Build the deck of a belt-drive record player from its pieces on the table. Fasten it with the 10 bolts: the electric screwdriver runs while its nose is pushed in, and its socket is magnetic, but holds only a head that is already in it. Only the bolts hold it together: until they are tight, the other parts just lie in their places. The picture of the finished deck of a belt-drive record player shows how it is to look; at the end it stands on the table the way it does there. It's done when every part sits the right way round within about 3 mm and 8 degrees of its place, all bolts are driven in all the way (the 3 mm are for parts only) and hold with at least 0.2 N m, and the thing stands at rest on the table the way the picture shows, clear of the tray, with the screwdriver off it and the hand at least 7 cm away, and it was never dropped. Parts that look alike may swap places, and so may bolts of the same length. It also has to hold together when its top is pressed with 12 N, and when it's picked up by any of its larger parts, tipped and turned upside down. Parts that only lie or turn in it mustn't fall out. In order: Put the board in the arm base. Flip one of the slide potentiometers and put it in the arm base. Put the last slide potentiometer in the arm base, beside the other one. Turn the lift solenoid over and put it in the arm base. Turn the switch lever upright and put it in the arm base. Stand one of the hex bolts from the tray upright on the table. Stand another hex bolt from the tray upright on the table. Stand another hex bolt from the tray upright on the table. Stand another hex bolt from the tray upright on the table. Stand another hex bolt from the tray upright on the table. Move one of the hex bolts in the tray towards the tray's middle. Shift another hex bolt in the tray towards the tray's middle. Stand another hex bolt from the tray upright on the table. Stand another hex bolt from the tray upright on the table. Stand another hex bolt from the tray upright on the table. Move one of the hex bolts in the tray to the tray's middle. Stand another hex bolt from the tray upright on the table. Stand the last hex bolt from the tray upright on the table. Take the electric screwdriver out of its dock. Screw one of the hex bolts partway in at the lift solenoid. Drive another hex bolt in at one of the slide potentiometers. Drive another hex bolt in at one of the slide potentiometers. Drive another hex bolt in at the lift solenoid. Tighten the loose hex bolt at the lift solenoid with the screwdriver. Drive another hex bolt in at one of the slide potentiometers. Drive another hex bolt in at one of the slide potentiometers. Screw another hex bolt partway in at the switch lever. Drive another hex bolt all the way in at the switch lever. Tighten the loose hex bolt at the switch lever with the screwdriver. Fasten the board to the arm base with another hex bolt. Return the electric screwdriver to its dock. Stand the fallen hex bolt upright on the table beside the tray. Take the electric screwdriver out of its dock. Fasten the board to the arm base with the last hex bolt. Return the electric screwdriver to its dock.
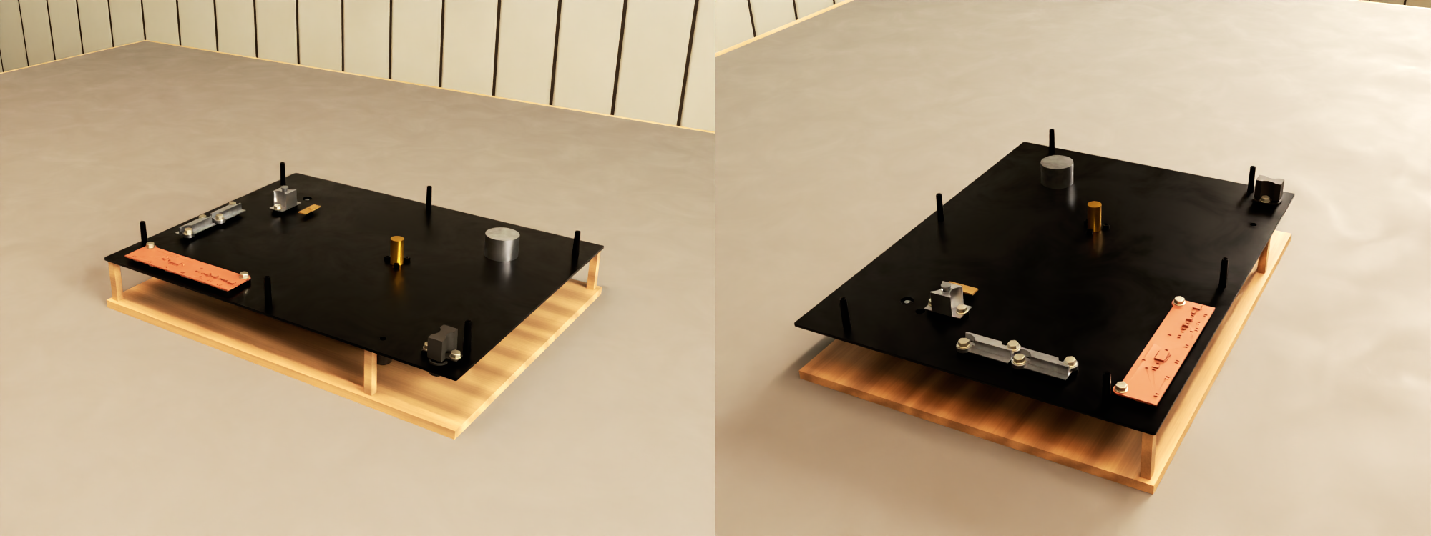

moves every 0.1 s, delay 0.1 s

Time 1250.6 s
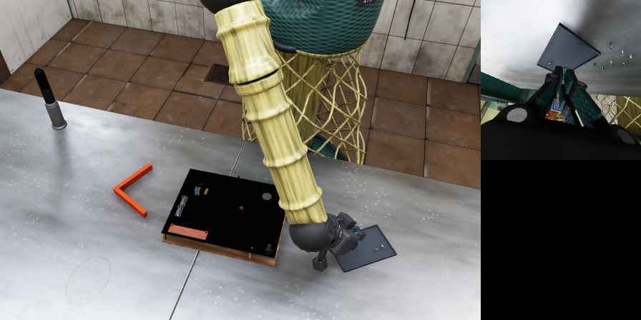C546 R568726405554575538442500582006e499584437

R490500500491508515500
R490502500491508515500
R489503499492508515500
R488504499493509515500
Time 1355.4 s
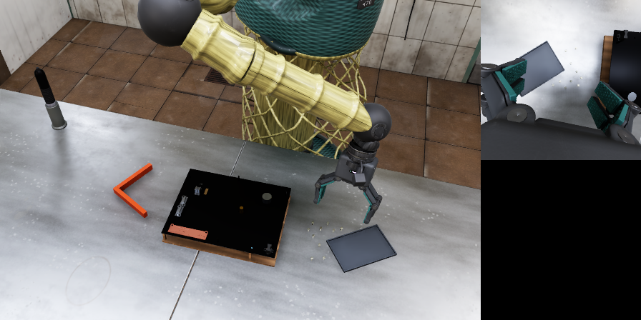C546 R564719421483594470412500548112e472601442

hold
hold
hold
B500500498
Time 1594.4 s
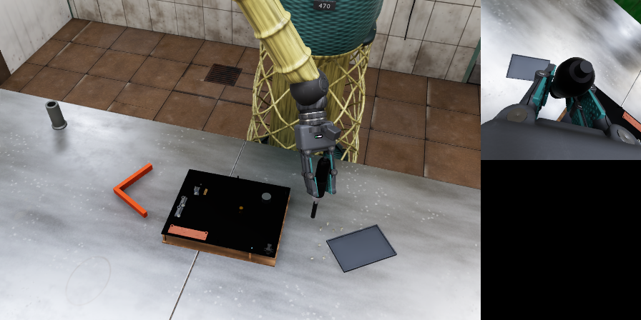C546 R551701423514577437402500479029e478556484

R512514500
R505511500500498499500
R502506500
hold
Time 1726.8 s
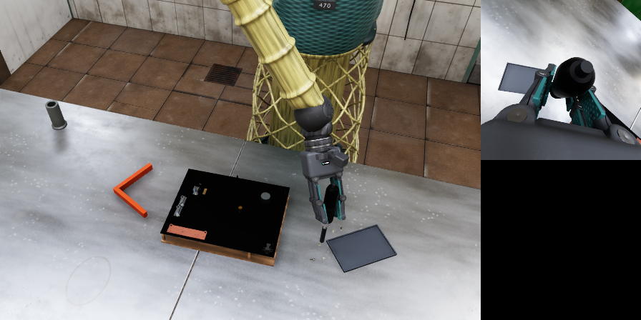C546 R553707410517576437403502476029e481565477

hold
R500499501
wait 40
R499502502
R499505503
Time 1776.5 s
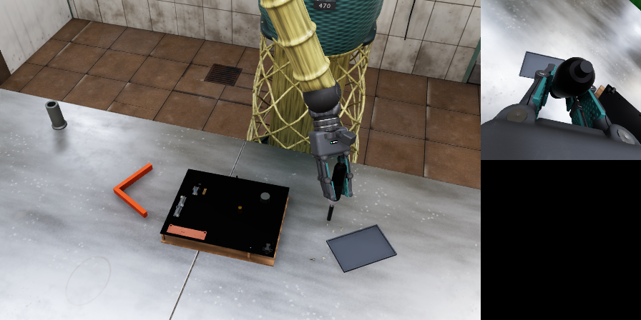C546 R560708427517576438403502475029e499557479

R500505500
R500503500
R500502501
R500501501
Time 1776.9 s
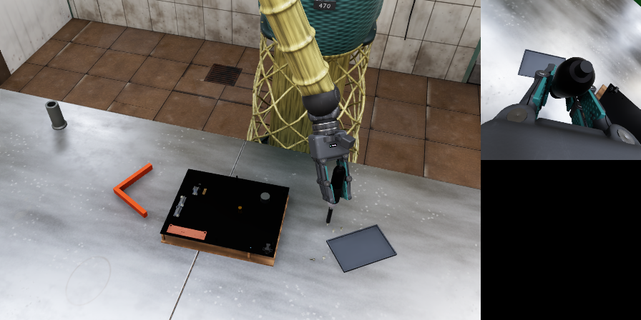C546 R560711427517576438403502475029e498559477

hold
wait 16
R501500500
hold
hold
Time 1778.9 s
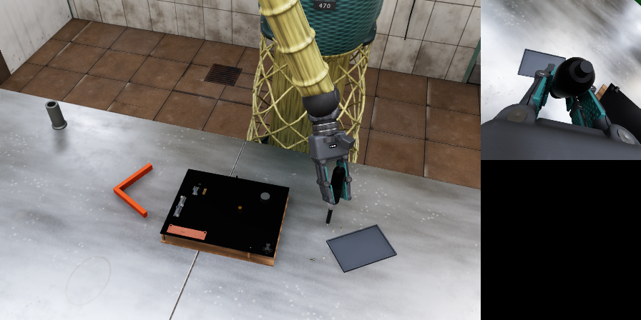C546 R560711427517576438403502475029e498560477

hold
hold
hold
hold
hold
hold
hold
hold
hold
hold
hold
hold
hold
hold
R500499501
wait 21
R500499501
R500500501
R500501501
hold
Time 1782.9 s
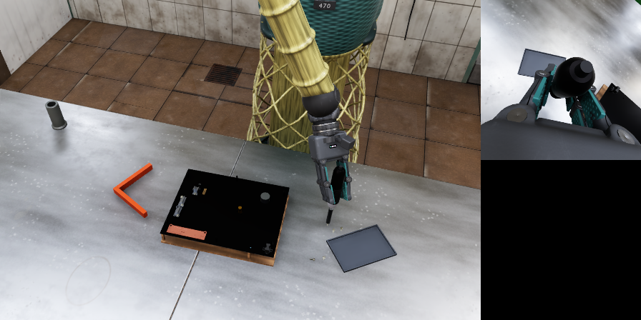C546 R560712427517576438403502475029e499560477

hold
hold
hold
hold
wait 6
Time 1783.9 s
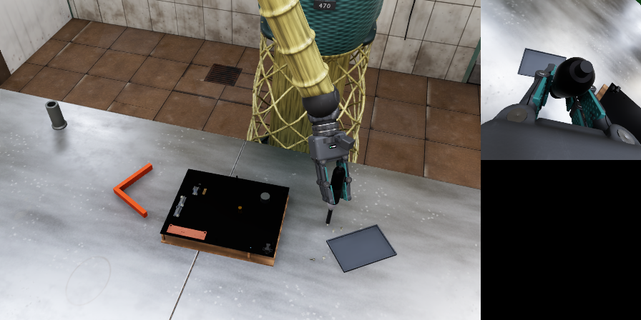C546 R560712427517576438403502475029e498560477

hold
hold
hold
hold
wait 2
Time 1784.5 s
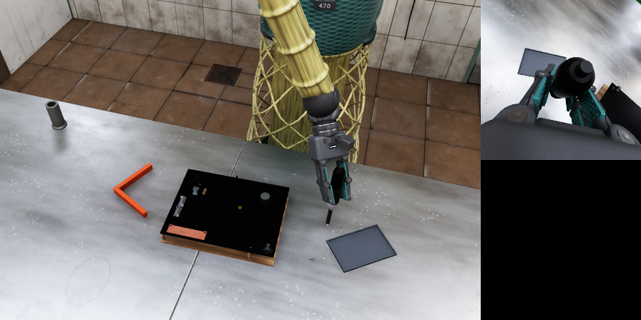C546 R560712427517576438403502475029e499560477

hold
R500500500
hold
R500500500500498500500
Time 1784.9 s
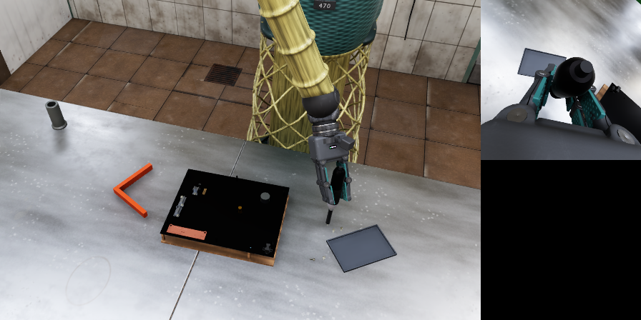C546 R560712427517576438403502475029e498560477

R501499500500495500500
R500499501500493500500
R500499501500492500500
R501499501500492500500
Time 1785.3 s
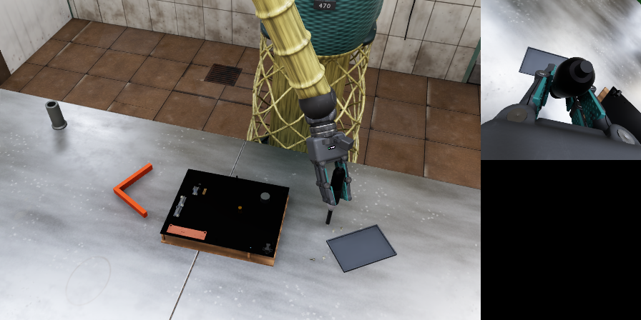C546 R560712427522576439405501468029e496561477

R501499500500491500500
R500499500500490500500
R500499501500491500500
R500499501500491499500
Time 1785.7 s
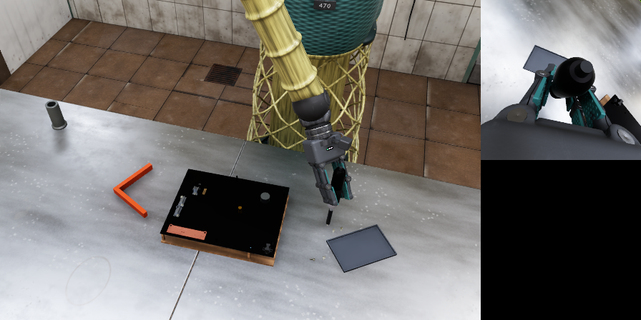C546 R561712427530576443410501455029e490562477

R501500501500490499500
R500500500500490500500
R500499500500491500500
R500499500500491500500
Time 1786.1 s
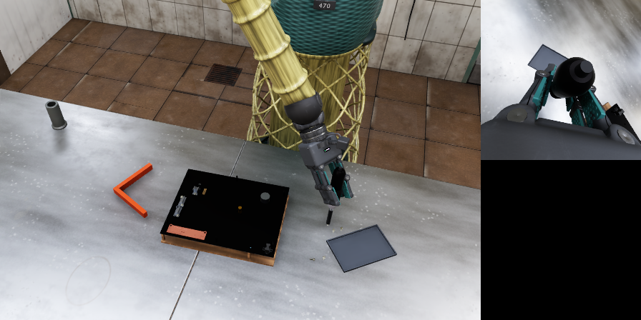C546 R561712427538576447418502443029e483564478

R500499501500491500500
R500499501500492500500
R500499500500493500500
R501499500500494500500
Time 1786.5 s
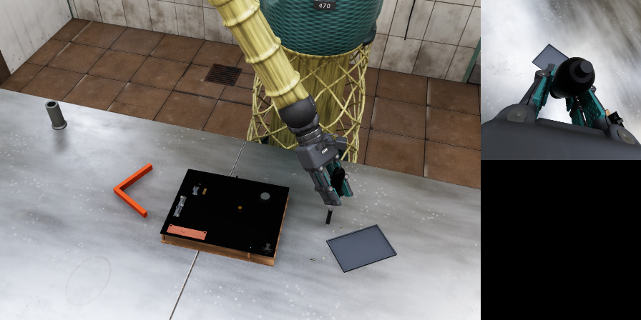C546 R561712427544576453425502434029e477566478

R501499501500495500500
R500499501500497500500
hold
hold
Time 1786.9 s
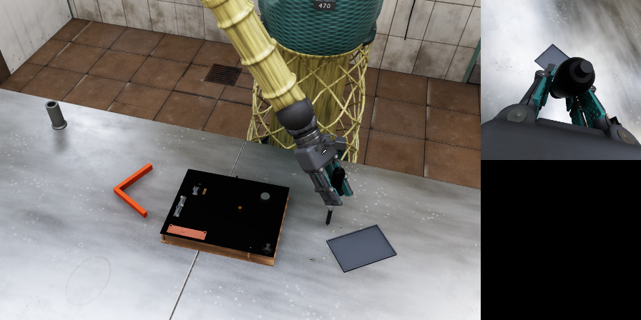C546 R561712427547576455429502429029e474567479

R501499500
hold
hold
hold
hold
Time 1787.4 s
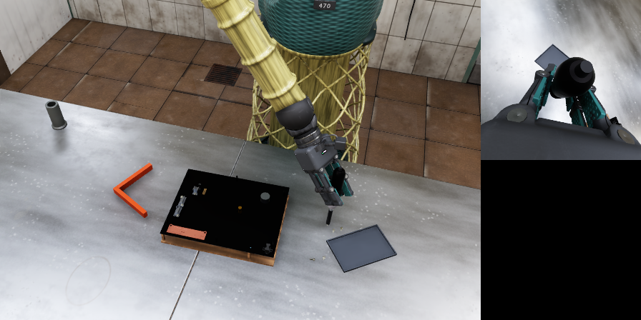C546 R561712427547576455429502429029e474567479

hold
hold
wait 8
R500500500
R500501500
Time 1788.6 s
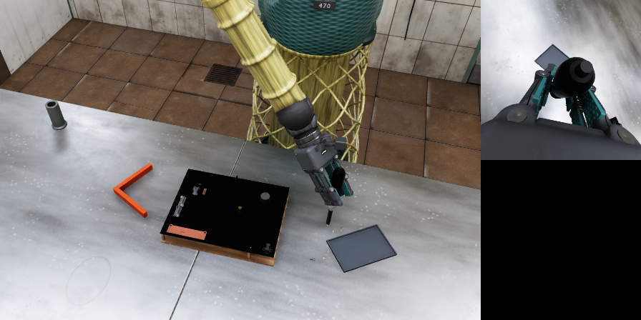C546 R561712427547576455429502429029e474567479

hold
hold
hold
hold
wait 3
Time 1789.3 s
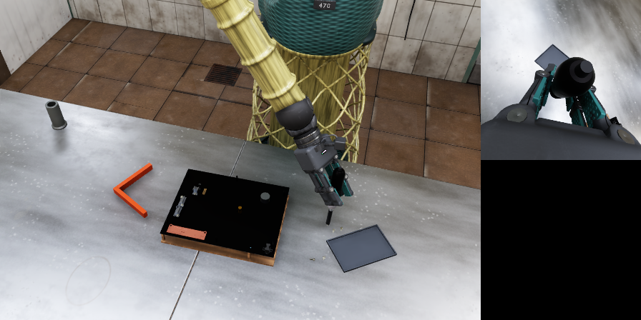C546 R561712427547576455429502429029e473568478

hold
hold
hold
hold
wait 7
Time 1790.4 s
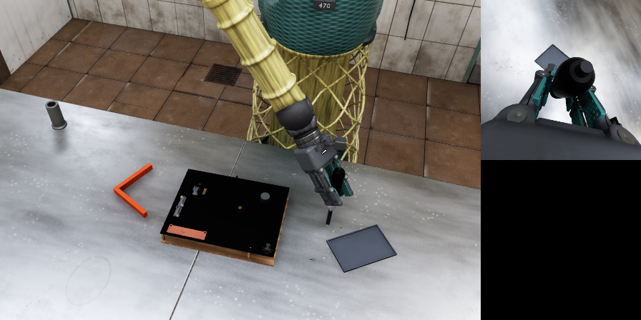C546 R561712427547576455429502429029e473568478

hold
hold
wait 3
R500499500
R500496500
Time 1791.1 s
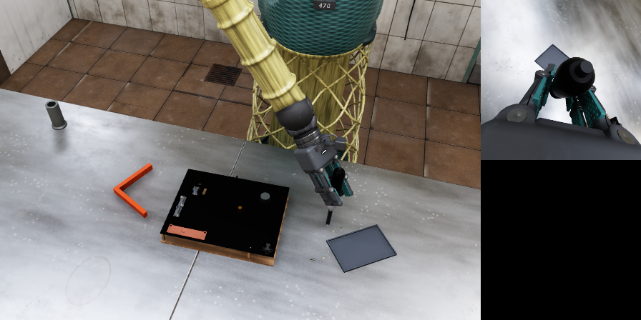C546 R561712427547576455429502429029e473568478

R500492500
R501487501
R498484502500501500500
R492481502500503500500
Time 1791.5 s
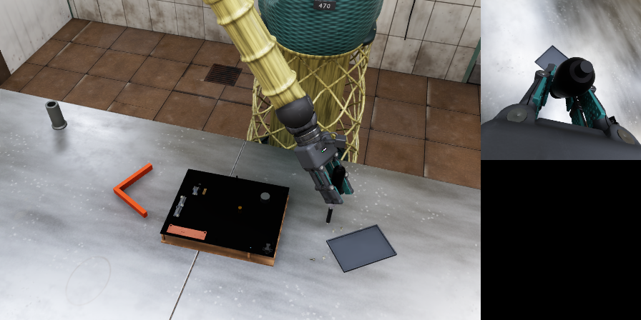C546 R561710427547576455429502429029e474565480

R481480502500507500500e491480516
R467478501500512500500
R455479502500515500500
R450481502500518500500
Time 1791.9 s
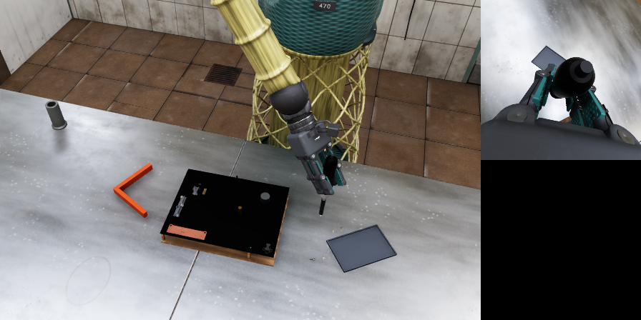C546 R553702428542576451423502437029e470556486

R448484504500519501500
R448486504500519501500
R447488504500520501500e488483521
R446491503500520501500
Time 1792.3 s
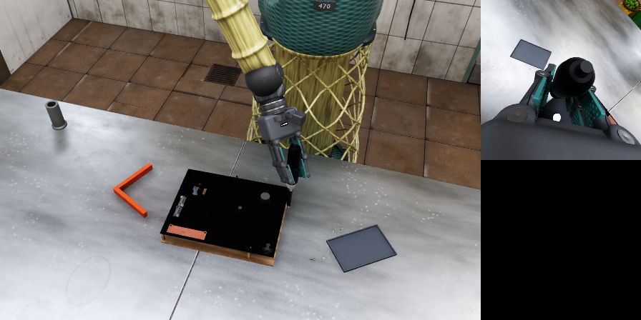C546 R531695429528576441409502459029e464546497

R445493502500520500500
R445493502500520500500
R446494503500520501500
R446497505500520501500
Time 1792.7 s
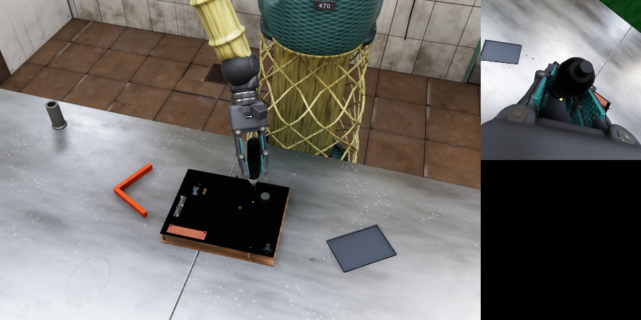C546 R507691431510576436401503487029e458541505

R445500505500520501500
R445501504500520501500
R446502503500520501500e494499506
R448505503500519500500
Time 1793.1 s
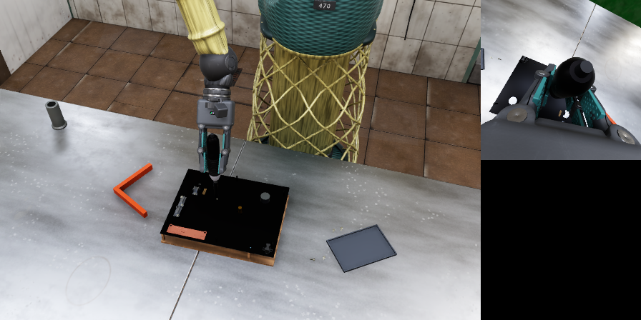C546 R484691433491576436401502516029e455539510

R454508503500517500500
R464510503500513501500
R476510502500509501500
R486511502500505501500
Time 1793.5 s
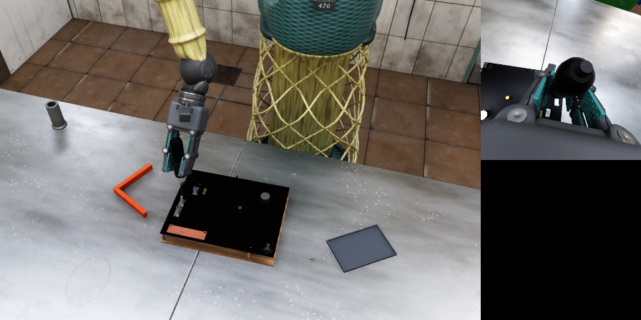C546 R465694434477576440408502539029e451541511

R493509502500503500500
R497504501
hold
hold
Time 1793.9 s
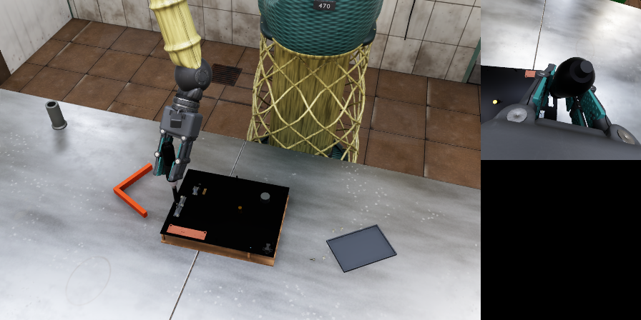C546 R460698435473576441410502544029e449544509

hold
hold
hold
hold
R501499500
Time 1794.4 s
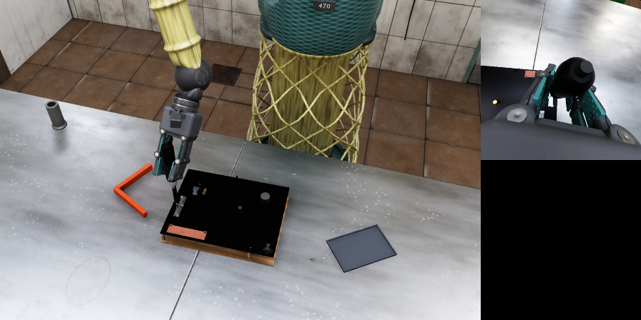C546 R460698435473576441410502544029e449544509

hold
hold
hold
hold
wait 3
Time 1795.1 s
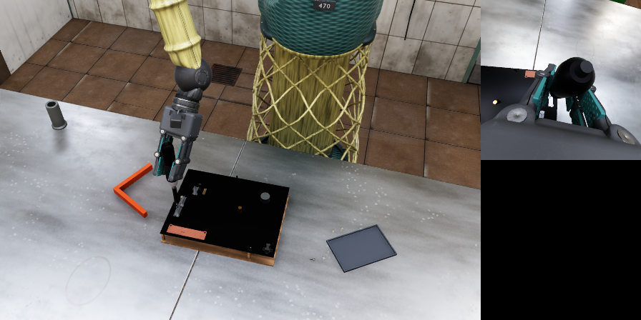C546 R460698434473576441410502544029e449544509

hold
hold
hold
hold
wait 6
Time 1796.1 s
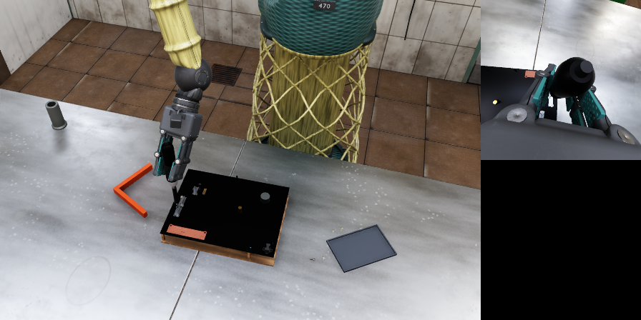C546 R460698434473576441410502544029e449544509

hold
hold
hold
hold
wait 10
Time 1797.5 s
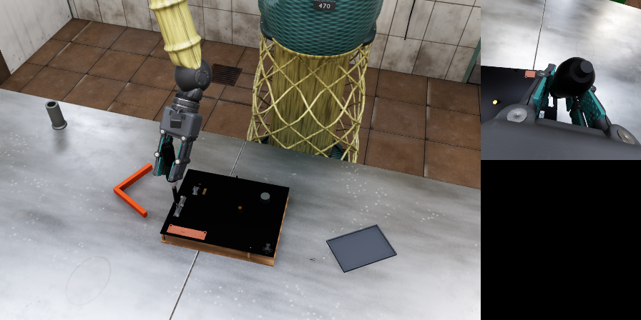C546 R460698434473576441410502544029e449544509

hold
hold
hold
hold
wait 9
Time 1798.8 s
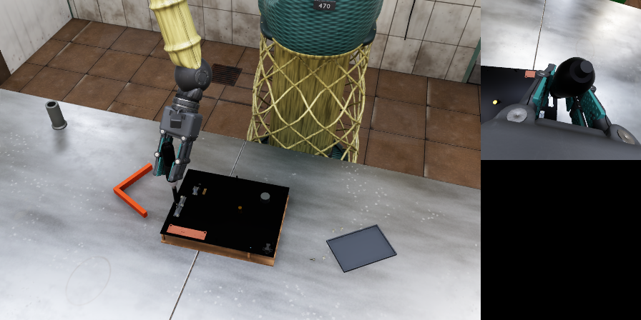C546 R460698434473576441410502544029e449544509

hold
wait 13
R501501501
R501503501
R501504500
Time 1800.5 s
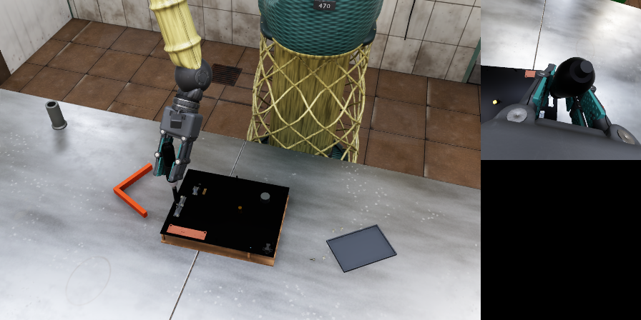C546 R461699435473576441410502544029e449544509

R501503500
R501502500
R501502501
hold
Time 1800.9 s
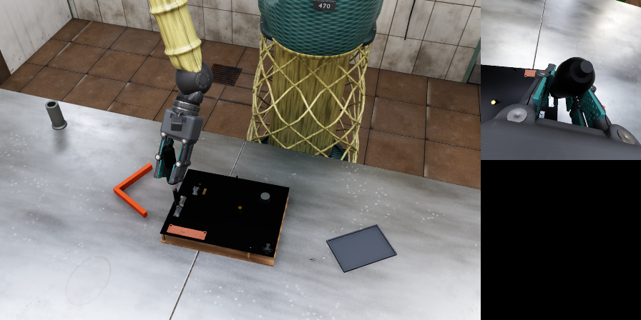C546 R461700434473576441410502544029e449546508

R501500500
R501500500
hold
R501500501
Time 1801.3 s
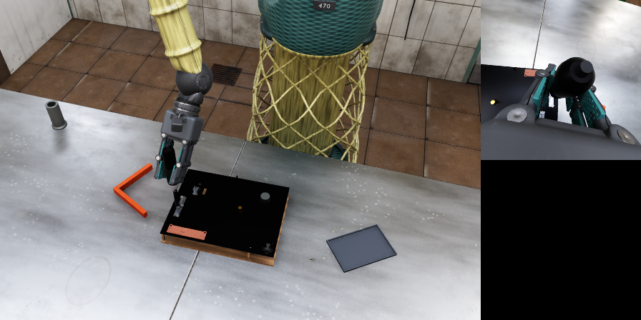C546 R461701434473576441410502544029e448546507

R501501501
R501501500
R500501500
R500501500
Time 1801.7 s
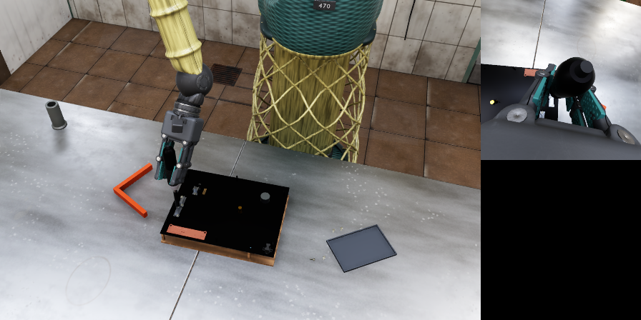C546 R461702434473576441410502544029e448547507

R501501500
R501501501
R501499500
hold
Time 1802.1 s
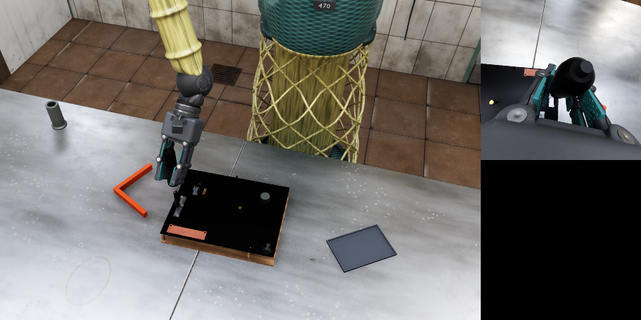C546 R461702435473576441410502544029e448547506

R500499500
hold
hold
hold
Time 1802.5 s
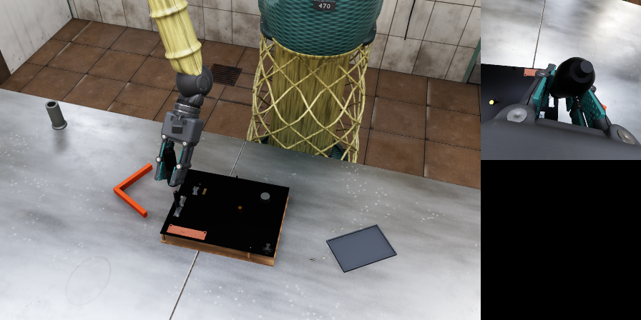C546 R461702434473576441410502544029e448547506

hold
hold
R501500501
hold
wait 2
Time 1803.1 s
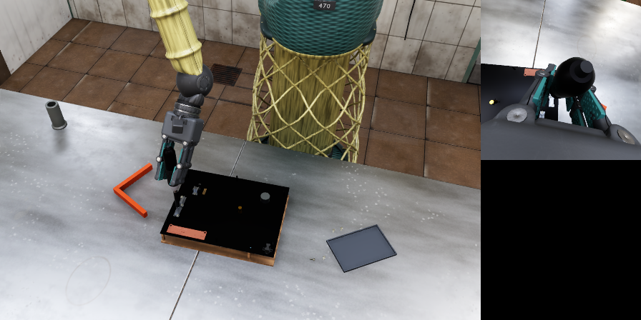C546 R461702435473576441410502544029e448548506

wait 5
R500500500
R499500500
R499500499
hold
R501500498
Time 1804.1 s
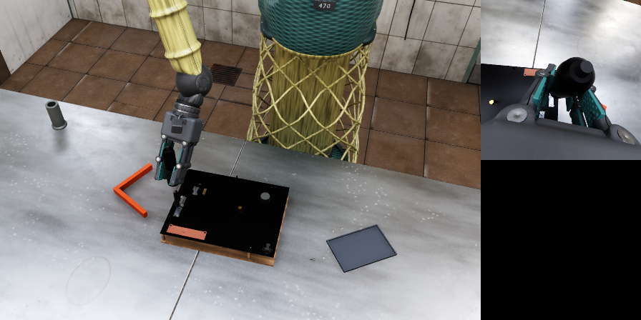C546 R461702435473576441410502544029e448548506

R502500499
R502500500
R502500501
R501500501
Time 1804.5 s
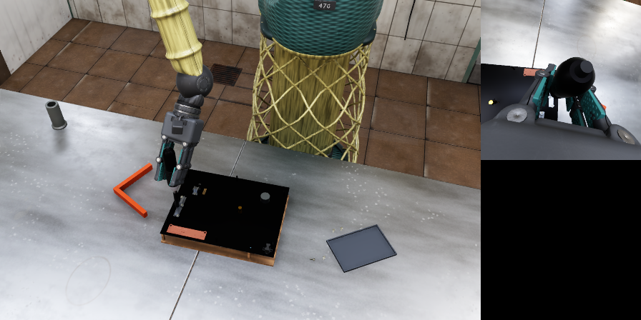C546 R461702434473576441410501544029e449547506

R500500501
R499500501
R499500500
R499500500
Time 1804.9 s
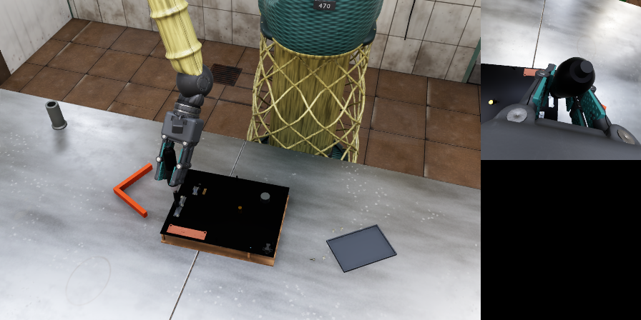C546 R461702435473576441410502544029e448548506

R499500499
R500500499
R501500499
hold
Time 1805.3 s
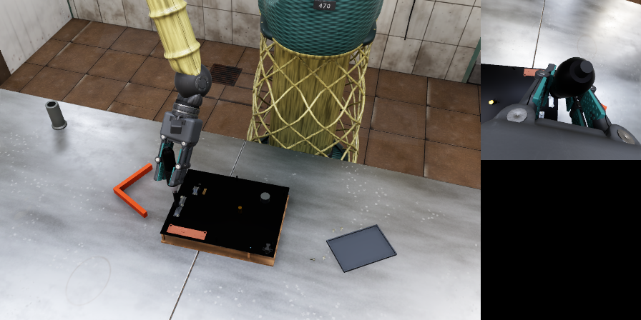C546 R460702434473576441410502544029e448548506

hold
R500501500
R500503500
R501504500
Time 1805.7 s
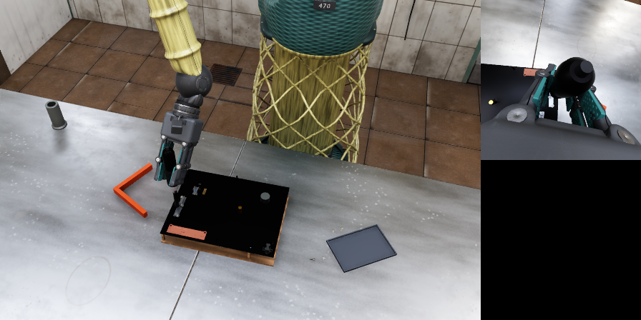C546 R460702434473576441410502544029e448547506

hold
hold
hold
hold
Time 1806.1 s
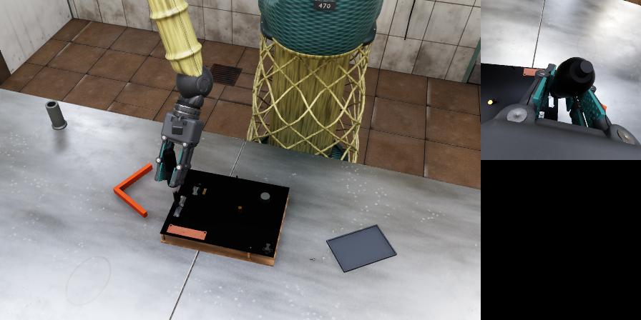C546 R461703434473576441410502544029e448548506

hold
hold
hold
R500501500
